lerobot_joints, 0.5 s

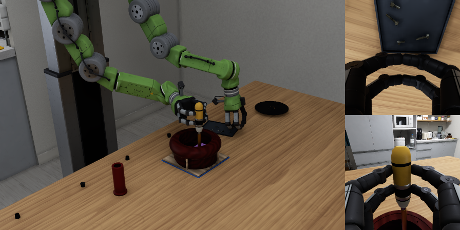R joints -45 16 -2 60 -76 -78 -139, 601 1 202, 94 -34 1, -34 -94 -1, 22, tips 18 -20 145, 18 18 145, -18 19 145, -18 -19 145. L joints 10 16 5 64 25 -89 -57, 564 290 28, 18 6 -98, -28 96 0, 0, tips 18 5 130, 18 -6 130, -18 -6 130, -18 6 130. Torso joints 814. Base. Camera 1526 -1045 883, -64 64 -43, 72 69 -4
{"right_j1.pos": -44.8, "right_j2.pos": 15.8, "right_j3.pos": -2.5, "right_j4.pos": 59.9, "right_j5.pos": -75.7, "right_j6.pos": -77.7, "right_j7.pos": -139.2, "right_grip.pos": 18, "right_thumb_x.pos": 18.4, "right_thumb_y.pos": -19.8, "right_thumb_z.pos": 145.4, "right_index_x.pos": 18.4, "right_index_y.pos": 18.3, "right_index_z.pos": 145.2, "right_middle_x.pos": -18.4, "right_middle_y.pos": 18.7, "right_middle_z.pos": 145.0, "right_ring_x.pos": -18.4, "right_ring_y.pos": -19.3, "right_ring_z.pos": 145.3, "left_j1.pos": 10.0, "left_j2.pos": 16.4, "left_j3.pos": 4.7, "left_j4.pos": 64.3, "left_j5.pos": 24.6, "left_j6.pos": -88.8, "left_j7.pos": -57.3, "left_grip.pos": 0, "left_thumb_x.pos": 18.1, "left_thumb_y.pos": 4.9, "left_thumb_z.pos": 129.8, "left_index_x.pos": 18.4, "left_index_y.pos": -5.6, "left_index_z.pos": 129.6, "left_middle_x.pos": -18.4, "left_middle_y.pos": -5.7, "left_middle_z.pos": 130.3, "left_ring_x.pos": -18.4, "left_ring_y.pos": 5.7, "left_ring_z.pos": 130.2, "t1.pos": 814.4, "forward.pos": 0.0, "left.pos": 0.0, "turn_left.pos": 0.0}

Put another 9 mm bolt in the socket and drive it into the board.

{"right_j1.pos": -44.8, "right_j2.pos": 15.9, "right_j3.pos": -2.5, "right_j4.pos": 59.7, "right_j5.pos": -75.5, "right_j6.pos": -77.7, "right_j7.pos": -139.0, "right_grip.pos": 6, "right_thumb_x.pos": 18.0, "right_thumb_y.pos": 8.2, "right_thumb_z.pos": 131.4, "right_index_x.pos": 19.4, "right_index_y.pos": -20.7, "right_index_z.pos": 122.2, "right_middle_x.pos": -18.4, "right_middle_y.pos": -20.4, "right_middle_z.pos": 121.9, "right_ring_x.pos": -17.4, "right_ring_y.pos": 21.6, "right_ring_z.pos": 120.3, "left_j1.pos": 9.9, "left_j2.pos": 16.5, "left_j3.pos": 4.7, "left_j4.pos": 64.2, "left_j5.pos": 24.6, "left_j6.pos": -88.8, "left_j7.pos": -57.3, "left_grip.pos": 0, "left_thumb_x.pos": 18.1, "left_thumb_y.pos": -3.0, "left_thumb_z.pos": 124.6, "left_index_x.pos": 18.4, "left_index_y.pos": 6.6, "left_index_z.pos": 121.6, "left_middle_x.pos": -18.4, "left_middle_y.pos": 7.9, "left_middle_z.pos": 121.8, "left_ring_x.pos": -18.4, "left_ring_y.pos": -7.9, "left_ring_z.pos": 121.6, "t1.pos": 814.1, "forward.pos": -0.1, "left.pos": -0.1, "turn_left.pos": 0.0}
